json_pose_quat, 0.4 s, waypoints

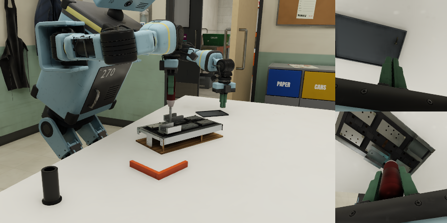R 414 -81 201, 0 0 -100, 33 -94 0, 33. L 511 407 47, 0 1 -100, 74 67 0, 2. Base. Camera 851 -1163 422, -37 89 -25, 92 39 2
{"right": {"position": [0.414, -0.081, 0.201], "rotation": [0.002, 0.986, 0.168, 0.002], "gripper": 0.033}, "left": {"position": [0.511, 0.407, 0.047], "rotation": [0.002, -0.406, -0.914, -0.003], "gripper": 0.002}, "base": [0.000, 0.000, 0.000]}

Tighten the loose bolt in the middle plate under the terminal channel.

{"right": {"position": [0.414, -0.081, 0.197], "rotation": [-0.002, 0.986, 0.168, 0.001], "gripper": 0.000}, "left": {"rotation": [-0.001, -0.406, -0.914, 0.000], "gripper": 0.000}, "base": [0.000, 0.001, 0.000]}
